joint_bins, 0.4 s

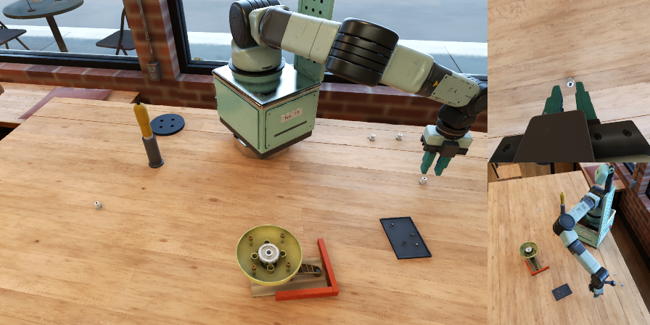R joints -80 80 64 93 -81 64 125, -248 428 65, 1 0 -100, 70 -72 0, 24. Camera 496 680 667, -39 -63 -67, -83 55 -4

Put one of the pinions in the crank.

127 130 127 126 128 128 126 65
